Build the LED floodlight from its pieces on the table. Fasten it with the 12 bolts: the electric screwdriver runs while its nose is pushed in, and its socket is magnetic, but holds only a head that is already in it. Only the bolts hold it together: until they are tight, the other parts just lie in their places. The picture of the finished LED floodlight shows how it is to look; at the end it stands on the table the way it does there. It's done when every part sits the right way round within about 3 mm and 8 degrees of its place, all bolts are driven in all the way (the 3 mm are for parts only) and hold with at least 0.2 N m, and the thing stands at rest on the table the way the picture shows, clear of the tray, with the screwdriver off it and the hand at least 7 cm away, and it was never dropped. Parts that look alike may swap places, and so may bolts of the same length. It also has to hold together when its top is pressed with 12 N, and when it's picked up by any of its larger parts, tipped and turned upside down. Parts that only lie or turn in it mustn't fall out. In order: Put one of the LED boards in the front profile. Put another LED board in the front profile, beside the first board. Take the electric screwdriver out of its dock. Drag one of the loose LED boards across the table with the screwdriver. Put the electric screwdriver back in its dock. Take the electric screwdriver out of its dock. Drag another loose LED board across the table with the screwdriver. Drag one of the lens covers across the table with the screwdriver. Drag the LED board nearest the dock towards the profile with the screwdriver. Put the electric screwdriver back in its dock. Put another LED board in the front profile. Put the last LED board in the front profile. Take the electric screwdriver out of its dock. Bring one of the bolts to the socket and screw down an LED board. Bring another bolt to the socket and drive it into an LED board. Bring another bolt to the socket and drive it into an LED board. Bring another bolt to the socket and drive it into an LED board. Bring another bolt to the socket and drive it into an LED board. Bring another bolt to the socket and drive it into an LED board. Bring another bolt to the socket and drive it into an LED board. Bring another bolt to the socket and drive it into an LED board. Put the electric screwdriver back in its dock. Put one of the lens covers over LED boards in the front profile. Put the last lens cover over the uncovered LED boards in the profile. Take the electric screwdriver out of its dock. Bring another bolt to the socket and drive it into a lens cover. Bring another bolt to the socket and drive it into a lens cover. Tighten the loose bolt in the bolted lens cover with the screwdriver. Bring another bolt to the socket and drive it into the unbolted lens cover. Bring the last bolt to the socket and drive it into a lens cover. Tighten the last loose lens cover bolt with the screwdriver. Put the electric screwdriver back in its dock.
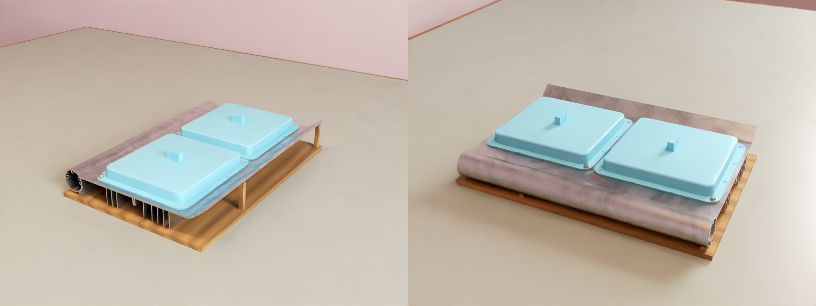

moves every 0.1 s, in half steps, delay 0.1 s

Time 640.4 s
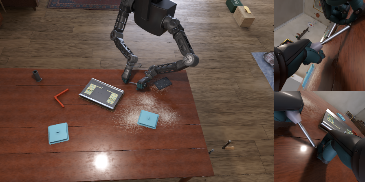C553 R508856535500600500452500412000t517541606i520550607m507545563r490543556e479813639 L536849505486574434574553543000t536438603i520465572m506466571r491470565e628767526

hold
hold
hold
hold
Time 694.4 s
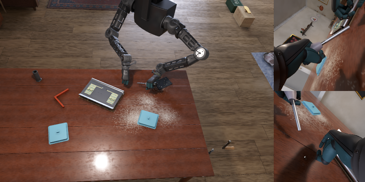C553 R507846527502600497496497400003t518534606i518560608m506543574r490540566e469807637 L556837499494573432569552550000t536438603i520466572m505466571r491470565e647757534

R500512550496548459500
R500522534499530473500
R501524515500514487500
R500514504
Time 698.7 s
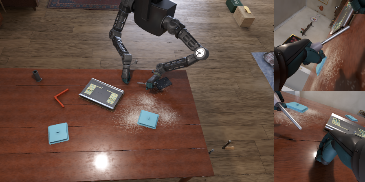C553 R513856534526596490465500406003t518534606i518560608m506543574r490540566e476816647 L556837499494573432569552550000t536438603i520465572m505466571r491470565e647757534

R500506500
Re495496498
hold
Ri499501500
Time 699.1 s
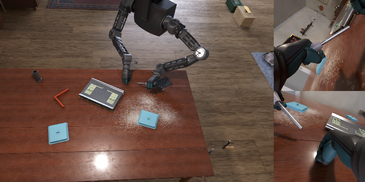C553 R513856534526596490466500406003t518534606i519560608m506543574r490540566e475815647 L556837499494573432569552550000t536438603i520466572m505466571r491470565e647757534

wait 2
Rt500500501
Rt500504501i501496501
hold
Ri501495500
Ri500495500
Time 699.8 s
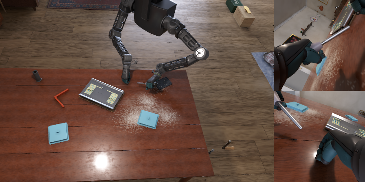C553 R513856534526596490466500406000t518537606i519557608m506543574r490540566e475815647 L556837499494573432569552550000t536438603i520466572m505466571r491470565e647757534

Rt499501500i500495500 Lr499487489
Rt499502500
Rt500499499i500499499
Rt500500498i500498498m500500498r500500498
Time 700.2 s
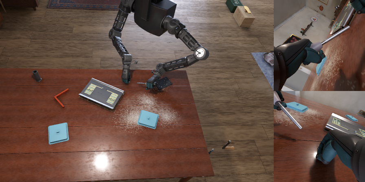C553 R513856534526596490466499406000t518538606i519553608m507543574r490540566e475815647 L556837499494573432569552550000t536438603i520466572m505466571r491470565e647757534

Rt500502499i500497498m500500497r500500497
R499498503m500500497r500500497
R501492502i500497500m500500497r500500497
R500482500m500500497r500500497
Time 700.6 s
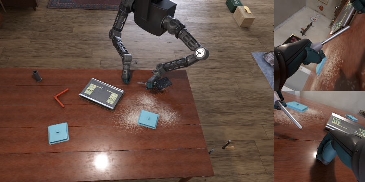C553 R513856535526596490465500406000t518538605i519552607m507543571r490541562e475815647 L556837499494573432569552550000t536438603i520466572m505466571r491470565e647757534

R499476498m500500497
R499480498r500501498
R500486500m500501498
R502492499
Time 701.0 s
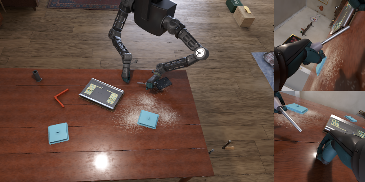C553 R513852534526596490465500406000t517538606i519551608m507543568r490541560e474815647 L556837499494573432569552550000t536438603i520466572m505466571r491470565e647757534

hold
Ri501497498
hold
hold
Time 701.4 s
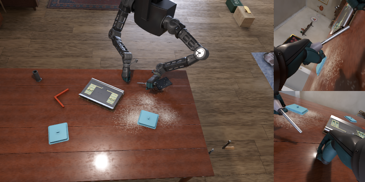C553 R513851534526596490465500406000t517538606i519551608m507544566r490542559e474815647 L556837499494573432569552550000t536438603i520466572m505466571r491470565e647757534

hold
hold
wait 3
Rt501503499
hold
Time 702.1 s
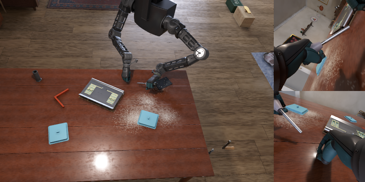C553 R513851534526596490465500406000t518538606i520551608m507544566r490542559e474815647 L556837499494573432569552550000t536438603i520466572m505466571r491470565e647757534

hold
hold
hold
R501490497500506500500
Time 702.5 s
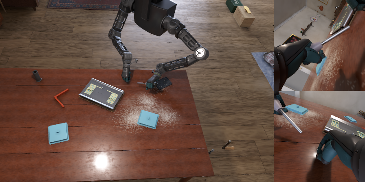C553 R513851534526596490465500406000t518538606i520551608m507544566r490542559e474815647 L556837499494573432569552550000t536438603i520466572m505466571r491470565e647757534

R504478495499512498500
R498494496500516500500
R485526501501520502500
R481540503501516502500
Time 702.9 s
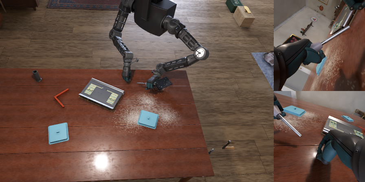C553 R512850534525596488457500410000t518538606i520551608m507544566r490542559e477816647 L556837499494573432569552550000t536438603i520466572m505466571r491470565e647757534

R492532502500508500500
R497518499t500501499i500499499 L500484500
Rt500499500i500501500 L499466498
R500502500t500497500i500503500 L494460501
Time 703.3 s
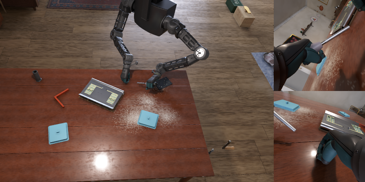C553 R511855534524596487452500412000t518538606i520551608m507544566r490542559e478817648 L556836499494573432569552550000t536438603i520466572m505466571r491470565e648757535

Rt500495501i500505500 L488468507
R498500501502500504500t500496500i499508500m500499503r500499503 L471500513
R494498501505500509500m500499505r500499505 L454540520
R490498503509500516500m500500506r500499505 L450562525e422544453
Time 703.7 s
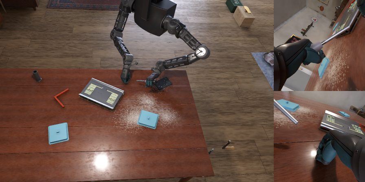C553 R511856534523596487452500412001t518535606i519557608m507544567r490541560e478817648 L553831500494573432569552550000t536438603i520466572m505466571r491470565e648756535

R489498506513500525500i499501500r500500504e497488474 L456562524
R494498506514500526500m499500503 L468548517
R495500503513500525500t500502500i500498500 L478532514i501490484
R497502504511500517500t500504500i501495500 L483522511
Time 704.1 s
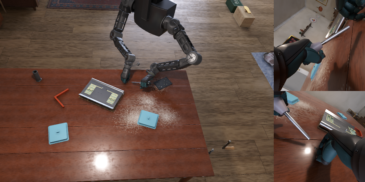C553 R508856536506600496452500412003t518533606i518560608m506544574r490540566e479814642 L543845505494573431569552550000t536438603i520466572m505466571r491470565e631766526

L487514509
R500500500501500502500t500503500i500495500 L490512507
R500502500i500495500 L494510506
R500504500t500502500 L497506504
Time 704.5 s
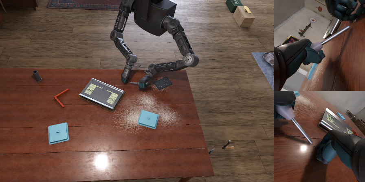C553 R507856536500600500452500412000t518538606i519554608m506543574r490541566e479814640 L541848507494573432569552550000t536438603i519466572m505466571r491470565e627769525

Li502490484
R500506500t500503500
Rt500504500 L500500500
R503504501 Lr499487488
Rt500501499i500499500
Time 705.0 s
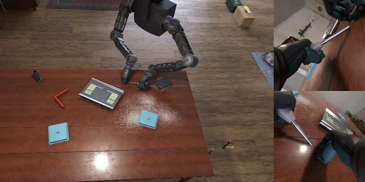C553 R507856536500600500452500413000t518540607i519552607m506543574r490541566e479814640 L540849507494573432569552550000t536438603i519466572m505466571r491470565e627769525

Rt500502498i500497499m500500497r500500497
hold
Rm500500497r500500497
Rm500500497r500500497
Rm500500497r500500497
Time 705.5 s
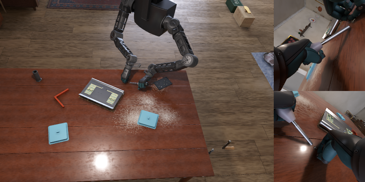C553 R507856536500600500452500413000t517540606i519551607m506543571r490541563e479814640 L540849507494573432569552550000t536438603i519466572m505466571r491470565e627769525

Rm500500497r500501498
Rm500501498r500501498
hold
hold
hold
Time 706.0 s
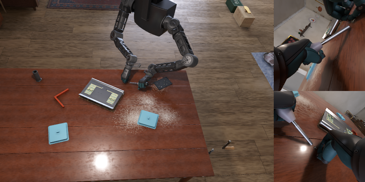C553 R507856536500600500452500413000t517540606i519551607m506544567r490542559e479814640 L540849507494573432569552550000t536438603i520465572m506466571r491470565e627769525

hold
hold
hold
Li503490485r499487489
hold
hold
hold
Lr498487489
hold
Li502490484
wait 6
Li501490484
Lr499487489
Ri501497499 L501500502
Rt501509495i501492495r500500501 L507500512499492498500
R502502504t502516490i503486490r499500500 L515500528499480498500
R504500503t504520486i503482486m500500498r500501499 L512500530502482499500m500489484
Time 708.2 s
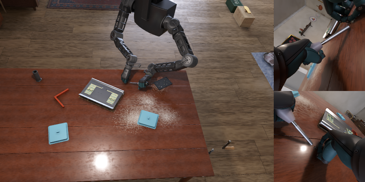C553 R507856536500600500452500412000t517541605i522550606m506544567r490542559e479814640 L542849509499573431565552554000t536438603i519465572m505466571r491470565e626771525

Ri502483487m500500497r500501498 L501502518502492499500
R504500498t505520486i504482486r500501498 L496502505
R503502496m500501498r500501498 L493502504
Li502490484
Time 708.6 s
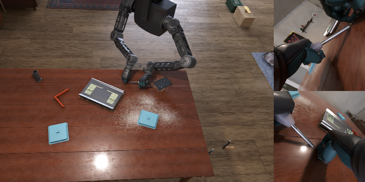C553 R508856536500600500452500412000t516541605i519550607m506545564r490543557e480814640 L542849512501573432563552557000t536438603i519465572m505466571r491470565e624772525

R500504500 L496502505
hold
R501504502 L498502501r499487488
hold
hold
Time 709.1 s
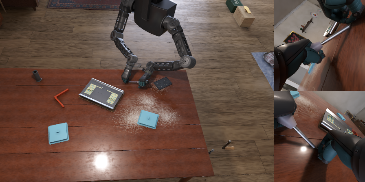C553 R508856536500600500452500412000t516541605i519550607m506545563r490543556e480814640 L542849512501574432563552557000t536438603i519466572m505466571r491470565e624772525

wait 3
Li503490484
hold
L496502502
L495502503
L493502504
L493502504
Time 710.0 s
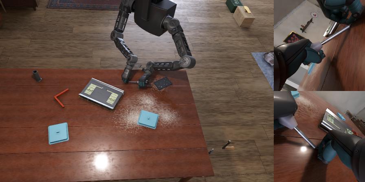C553 R508856536500600500452500412000t516541605i519550607m506545563r490543556e480814640 L541849512500574432563552557000t536438603i520466572m505466571r491470565e623773525

L496500505
L496500505i502490484
L496502505
L494500506
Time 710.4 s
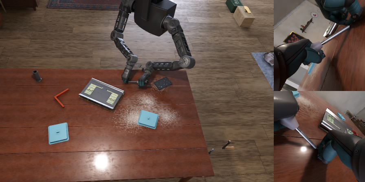C553 R508856536500600500452500412000t516541605i519550607m506545563r490543556e480814640 L540849513501574432563552557000t536438603i520466572m505466571r491470565e623773525

L494498506
L495496503
L495494503r499486489
hold
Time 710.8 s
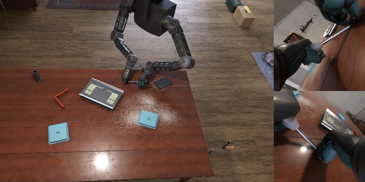C553 R508856536500600500452500412000t516542605i519550607m506545563r490543556e480814640 L540849513501573432564552557000t536438603i520466572m505466571r491470565e622773525

L502500499
L504502500
L507504501
L507504501499498498500
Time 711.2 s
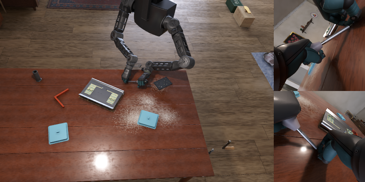C553 R508856536500600500452500412000t516542605i519550607m506545563r490543556e480814640 L540849513501573432564552557000t536438603i520466572m505466571r491470565e622773525

hold
L500502500i501490484r498487489
L498502501
L496500502
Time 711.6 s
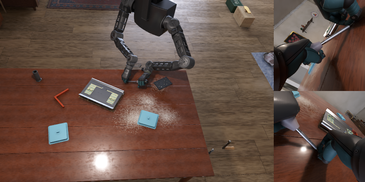C553 R508856536500600500452500412000t516542605i519550607m506545563r490543556e480814640 L540849513501573432563552558000t536438603i519466572m505466571r491470566e622774525

L496498502m501489484
L496496502
L496494502
hold
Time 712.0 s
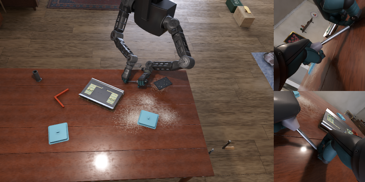C553 R508856536500600500452500412000t516542605i519550607m506545563r490543556e480814640 L540849513502573432563552557000t536438603i519466572m506466571r491470565e622774525

L501500497
L503504496i502490484
L505504497
L505504497
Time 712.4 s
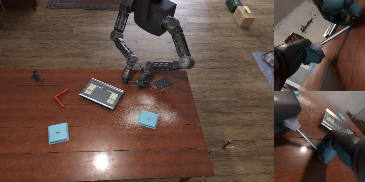C553 R508856536500600500452500412000t516542605i519550607m506545563r490543556e480814640 L540849513502573432563552557000t536438603i519466572m506466571r491470566e622774525

L503502496r499487488
L500502500m500489484
L498502501
L496500502
L496498502
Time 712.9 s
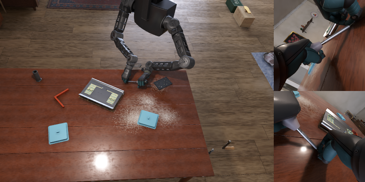C553 R508856536500600500452500412000t516542605i519550607m506545563r490543556e480814640 L540849513501573432563552557000t536438603i519466572m506466571r491470565e622774525

L496496502
L496494502
hold
L503494501
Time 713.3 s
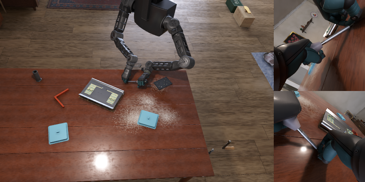C553 R508856536500600500452500412000t516542605i519550607m506545563r490543556e480814640 L540848513502573432564552557000t536438603i519466572m505466571r491470565e622774525

L510492497
L515490494
L517488493
L521486493i503490484
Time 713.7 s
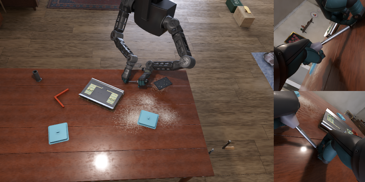C553 R508856536500600500452500412000t516542605i519550607m506545563r490543556e480814640 L541847512502573431564552557000t536438603i519466572m505466571r491470565e624773525

L519486494
L512492496
hold
hold
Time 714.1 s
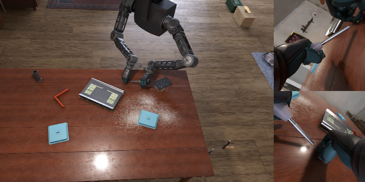C553 R508856536500600500452500412000t516542605i519550607m506545563r490543556e480814640 L545845511502573431564552557000t536438603i520466572m506466571r491470565e628770526

Li502490484
hold
hold
hold
hold
hold
Lr499486489
hold
hold
hold
hold
Li501490484
hold
hold
hold
hold
hold
hold
Li502490484
hold
hold
Lr498487489
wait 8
R498504501 L497500499501504502500r499487489
R493504504 L491508496501510502500
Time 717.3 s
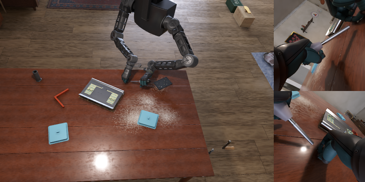C553 R508856536500600500452500412000t516542605i519550607m506545563r490543556e480814640 L545845511502573431564552557000t536438603i519466572m505466571r491470565e628770526

R490504507 L485514490502512499500
L480516488502514499500e491496496
L482514492500514500500
hold
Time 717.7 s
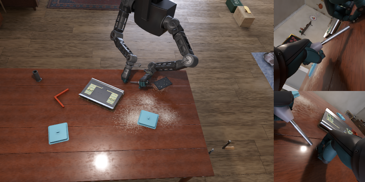C553 R507856536500600500452500412000t516542605i519550607m506545563r490543556e479814641 L542848509497573432568552552000t536438603i519466572m505466571r491470565e628770526

R498504501
Li503490484
L498500501
hold
hold
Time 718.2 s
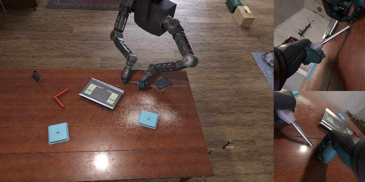C553 R507856536500600500452500412000t516541605i519550607m506545563r490543556e479814641 L540849509494573432569552550000t536438603i519466572m505466571r491470565e627769526

hold
hold
Li502490484
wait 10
Li501490484
hold
hold
hold
Lm500489485
hold
hold
hold
Li502490484r499487488
hold
hold
hold
hold
hold
hold
hold
hold
Lr499486489
hold
hold
hold
Li503491484
hold
hold
hold
hold
L502498499
R495498503 L511490492i502490484
R489490506 L524480482
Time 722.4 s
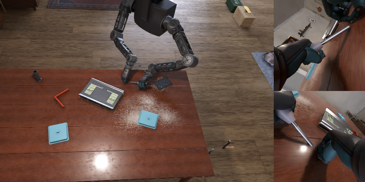C553 R507856537500600500452500412000t516542606i519550607m506545563r490543556e479814641 L541848508494573432570552549000t536438603i520466572m505466571r491470565e629769526

R493488504 L532472476
L531470474m501489484
L520480482
hold
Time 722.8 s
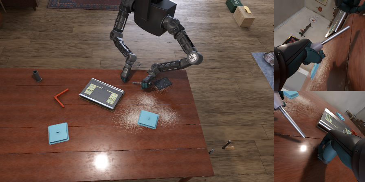C553 R506854537501600500452500412000t516542606i519550607m506545563r490543556e478814641 L547843503494573431570552549000t536438603i520466572m506466571r491470565e637763529

Lm500489484
L498498501
Li501490484
hold
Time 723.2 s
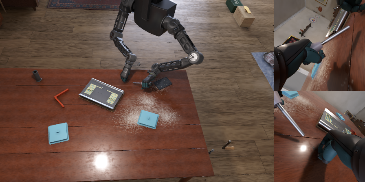C553 R506854537500600500452500412000t516542606i519550607m506545563r490543556e478814641 L547843503494573431570552549000t536438603i520466572m506466571r491470565e637763529

hold
R500496500t505519487i504483487m500500498r500500499
R502482499m500500499
R503470496494500494500
R504470498482504476500t504512492i503489492m500499503r500499503
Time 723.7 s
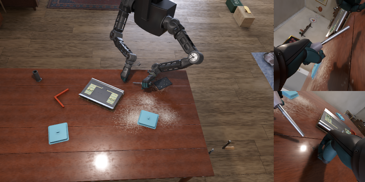C553 R506852537501600499452500412000t516542606i520550607m506545562r490543555e478814641 L547843503494573431570552549000t536438603i519466572m506466571r491470565e637763529

R501482506476508463500t502501498i500501498m500497506r500499505e485520552 Lr498487488
R498502513483508468500t502493501i499509500m500497508r500497507
R497514511492506481500t502492501i499509501m500500508r500499505 Li502490484
R500512504m500501506r500499505
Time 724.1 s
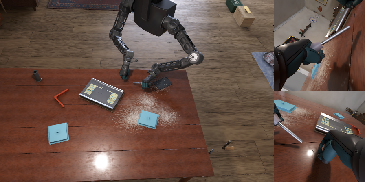C553 R507849538520597487448499415000t517540605i519554606m506542568r490542560e476817649 L547843504494573432570552549000t536438603i519466572m505466571r491470565e637763529

Rr500499504
hold
Rr500500501
Rm500500501
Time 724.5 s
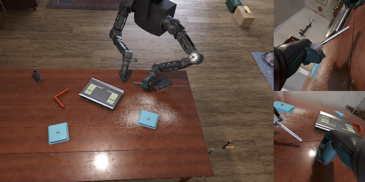C553 R507850538523596485447500415003t518534606i518560608m506543574r490540566e476818651 L547843503494573431570552549000t536438603i519466572m505466571r491470565e637763529

R499500498 Lr499487489
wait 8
Li503490484
hold
hold
hold
hold
hold
Lr499486489
Li502490484
hold
hold
R509504495
R520510487
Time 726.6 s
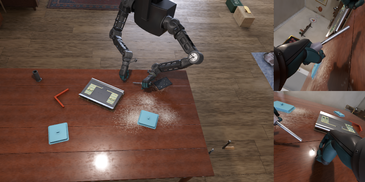C553 R507850538523596485447500415003t518533606i518560608m506543574r490540566e476818651 L547843503494573431570552549000t536438603i520466572m506466571r491470565e637763529

R524514485
R517516489
R508518493
R504518498
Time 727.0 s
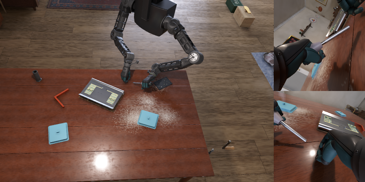C553 R511853536523596485447500415003t518533606i518560608m506543574r490540566e479818649 L547843503494572431570552549000t536438603i520466572m506466571r491470565e637763529

R502514499
Li501490484
hold
hold
hold
